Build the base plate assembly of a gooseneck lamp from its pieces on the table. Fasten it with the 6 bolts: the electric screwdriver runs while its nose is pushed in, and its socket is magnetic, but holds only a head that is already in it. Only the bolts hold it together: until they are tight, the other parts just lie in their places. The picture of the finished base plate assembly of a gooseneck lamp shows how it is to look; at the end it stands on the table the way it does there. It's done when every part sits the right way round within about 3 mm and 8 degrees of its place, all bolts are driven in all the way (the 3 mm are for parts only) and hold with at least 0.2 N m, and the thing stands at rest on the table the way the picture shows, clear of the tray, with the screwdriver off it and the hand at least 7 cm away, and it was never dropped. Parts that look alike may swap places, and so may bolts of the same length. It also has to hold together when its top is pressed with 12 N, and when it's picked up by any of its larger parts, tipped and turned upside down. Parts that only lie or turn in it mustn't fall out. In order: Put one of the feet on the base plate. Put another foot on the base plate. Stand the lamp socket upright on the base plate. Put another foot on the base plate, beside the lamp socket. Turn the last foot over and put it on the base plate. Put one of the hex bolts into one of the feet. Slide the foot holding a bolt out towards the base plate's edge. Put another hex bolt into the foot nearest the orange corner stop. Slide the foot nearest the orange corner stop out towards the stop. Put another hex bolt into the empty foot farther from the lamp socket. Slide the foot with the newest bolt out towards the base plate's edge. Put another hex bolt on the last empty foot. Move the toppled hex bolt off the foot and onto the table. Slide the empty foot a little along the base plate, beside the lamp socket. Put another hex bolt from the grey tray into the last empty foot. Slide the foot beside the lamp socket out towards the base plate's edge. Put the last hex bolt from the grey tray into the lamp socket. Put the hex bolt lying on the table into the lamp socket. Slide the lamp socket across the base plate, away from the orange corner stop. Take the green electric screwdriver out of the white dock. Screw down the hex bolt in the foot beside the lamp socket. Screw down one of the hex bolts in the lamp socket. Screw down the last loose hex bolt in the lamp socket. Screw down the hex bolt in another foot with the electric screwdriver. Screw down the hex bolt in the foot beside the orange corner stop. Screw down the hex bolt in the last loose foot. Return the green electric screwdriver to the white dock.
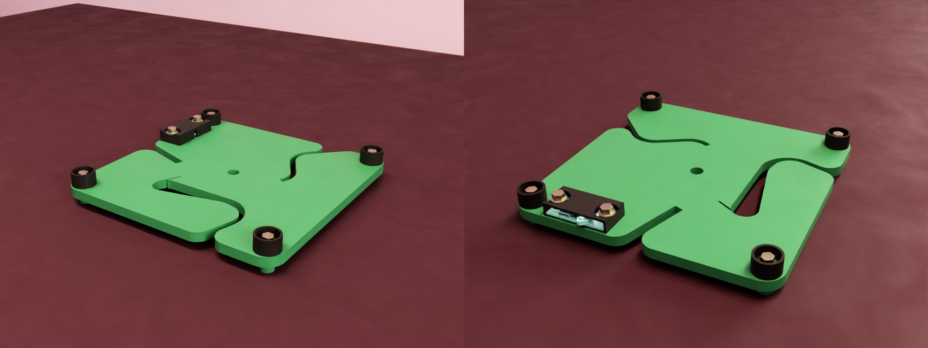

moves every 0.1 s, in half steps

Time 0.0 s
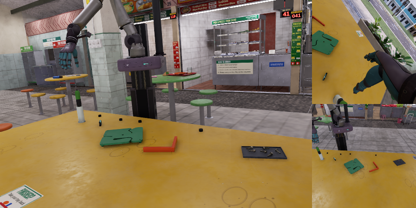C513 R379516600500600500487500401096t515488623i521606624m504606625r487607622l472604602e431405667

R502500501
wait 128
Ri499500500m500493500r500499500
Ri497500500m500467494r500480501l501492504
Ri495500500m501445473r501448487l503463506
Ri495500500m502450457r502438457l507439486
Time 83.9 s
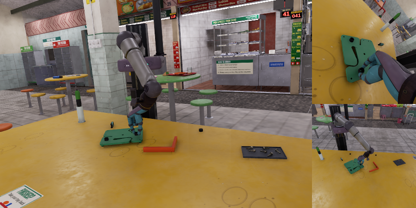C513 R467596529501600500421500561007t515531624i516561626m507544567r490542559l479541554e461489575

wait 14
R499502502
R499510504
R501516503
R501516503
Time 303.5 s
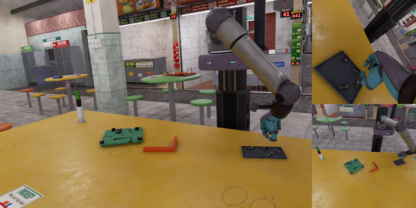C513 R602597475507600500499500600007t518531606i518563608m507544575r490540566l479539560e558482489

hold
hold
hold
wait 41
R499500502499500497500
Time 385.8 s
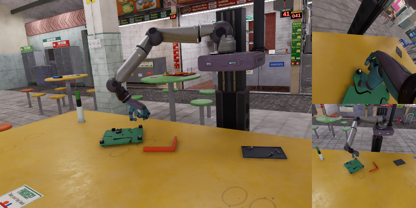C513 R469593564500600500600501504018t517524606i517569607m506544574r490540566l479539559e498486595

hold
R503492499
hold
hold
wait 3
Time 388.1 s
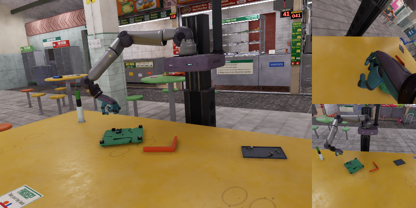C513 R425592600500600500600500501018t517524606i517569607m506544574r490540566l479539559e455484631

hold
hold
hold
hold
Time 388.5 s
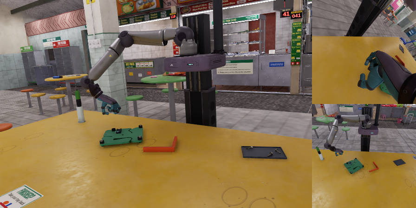C513 R425592600500600500600500501018t517524606i517569607m506544574r490540566l479539559e455484631

hold
hold
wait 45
R503492499
R503476499
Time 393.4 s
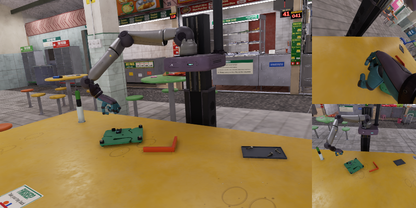C513 R425591600500600500600500501018t517524606i517569607m506544574r490540566l479539559e455484631

R506464494500494500500t501505500i501495500
R513460487500486500500
R526468476500476500500i501495500
R538480465500466500500t500502500i500497500
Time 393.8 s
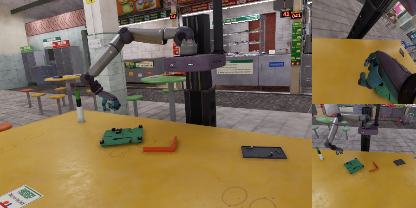C513 R427586598500600499600500509010t517529606i518564607m507544574r490540566l479539559e455479631

R546492457500460500500
R550500452500454500500t500502500
R550502447498452499500t500501499i500497499
R553504447498452499500t500506497i501492497m500500497r500500498l500500498
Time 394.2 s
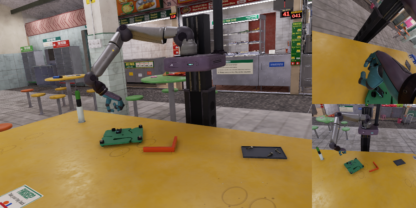C513 R434586590500600499594500534007t517531606i518561607m507544574r490540566l479539559e454476625

R553502447498452499500t501509495i502490495r500500497l501500497
R551500450500450500500t500499501i499503501m500500501r500500501l500500501
R548500450500450500500i499507503m500500502l500500502
R550502452500450500500
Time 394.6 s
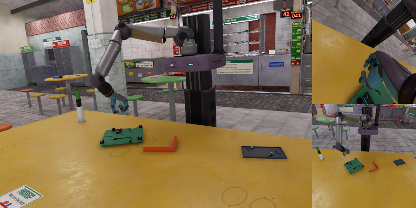C513 R442586581500600499581500558006t517532606i518562607m507544574r490540566l479539559e453473617

R551502450500452500500t500498501
R551502450498452499500
R551502450498450499500
R552502451498450499500
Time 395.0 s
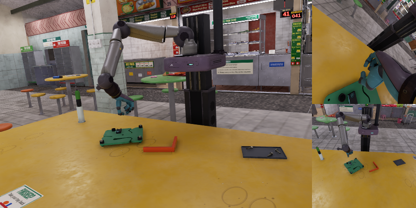C513 R450587573501600499562500578007t518531606i518563608m507544574r490540566l479539559e453472609

R554504449500450500500
R550504447500452500500
R549504446500452500500
R550500447500450500500
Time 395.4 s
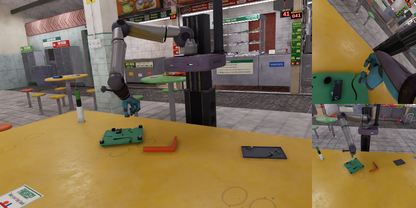C513 R458588565502600499539500592007t518531606i518563608m507544574r490540566l479539559e453471598

R553498447498450499500
R552498448498450499500
R554500449500452500500
R554502452500452500500
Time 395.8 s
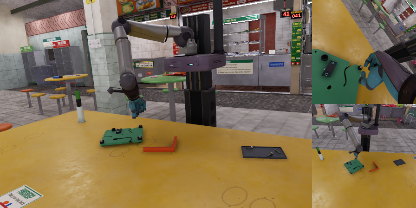C513 R466588556502600499512501599007t518531606i518563608m507544574r490540566l479539559e455471588

R554504452500450500500
R556506453500450500500
R554506452500450500500e520512434
R556506453500452500500
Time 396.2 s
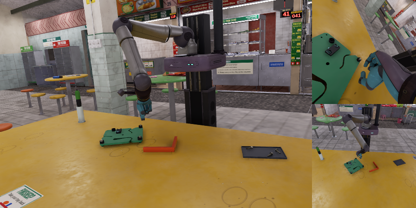C513 R475589549502600500484500599007t518531606i518563608m507544574r490540566l479539559e458472576

R554504452501452498500
R554504452501450498500
R553504454500450500500
R552504455498450499500
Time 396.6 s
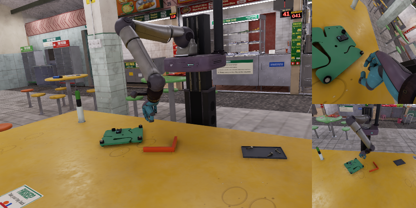C513 R484590541503600501458500591007t518531606i518563608m507544574r490540566l479539559e462473566

R554504457498452499500
R554506457500450500500
R555506458500450500500
R555504458500450500500
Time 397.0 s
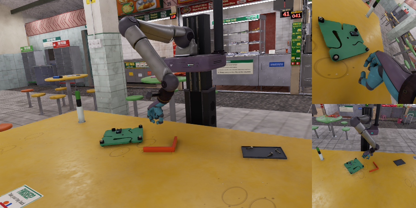C513 R492591534503600502435500576007t518531606i518563608m507544574r490540566l479539559e468474555

R555502458500452500500
R554502459500452500500
R555504462500450500500e540510452
R555506462501450498500
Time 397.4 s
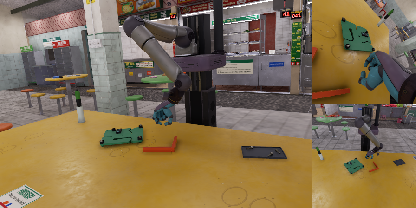C513 R501591527502600503417500555007t518531606i518563608m507544574r490540566l479539559e475475547

R556504460501450498500
R557502459500450500500
R557502459500450500500
R557502459500450500500
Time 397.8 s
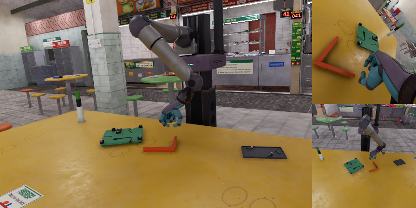C513 R510592520501600504405500530007t518531606i518563608m507544574r490540566l479539559e482476539

R556504460500452500500
R556504460498452499500
R556504463498452499500
R556504463500450500500e541506472
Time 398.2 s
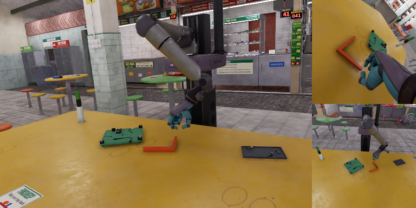C513 R519593513501600505400500503007t518531606i518563608m507544574r490540566l479539559e490476534

R558504464500450500500
R560504465500450500500
R561504464500450500500
R561506464500450500500
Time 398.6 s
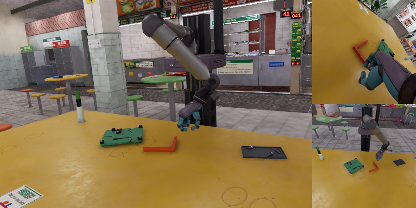C513 R528594507499600505403500476007t518531606i518563608m507544574r490540566l479539559e497477529

R561506464500450500500
R561506464500450500500
R559504463500452500500
R555504465500452500500
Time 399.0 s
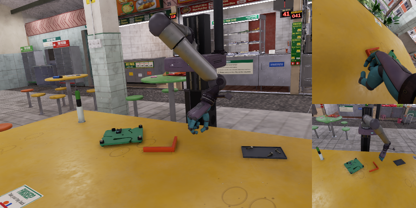C513 R538595501497600505413500450007t518531606i518563608m507544574r490540566l479539559e505477526

R554504467500450500500
R556504468500450500500e528500490
R558502467500450500500
R561502467498450499500
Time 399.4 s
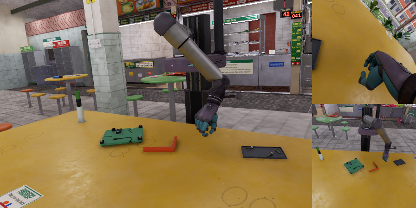C513 R547596495496600505430501428007t518531606i518563608m507544574r490540566l479539559e510477524

R561500467498450499500
R561502467500450500500
R561502464500452500500
R560502465500452500500
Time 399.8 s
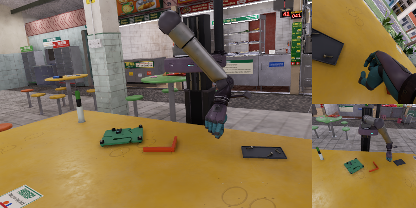C513 R557597489495600504452501412007t518531606i518563608m507544574r490540566l479539559e515476522

R560502465500450500500
R558504467500450500500
R557504469498450499500e519506493
R556504468498452499500
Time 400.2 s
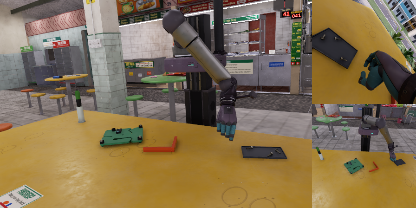C513 R567597484494600502478501402007t518531606i518563608m507544574r490540566l479539559e519476521

R552502470498454499500
R547500474499458502500
R541500479500464500500
R530498484500474500500
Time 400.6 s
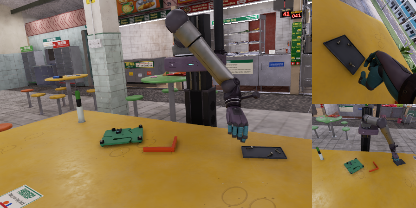C513 R574598479493600501501501400007t518531606i518563608m507544574r490540566l479539559e522476520

R521498487498482499500
hold
hold
hold
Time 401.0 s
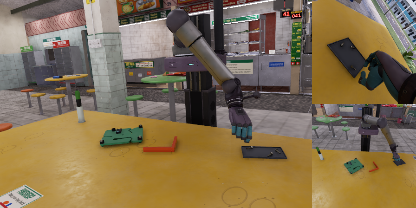C513 R576598478493600500507500400007t518531606i518563608m507544574r490540566l479539559e523476520

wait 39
R501498503
R502498504501498506500
R505500503499498512500
R507500500500498522500e545500494
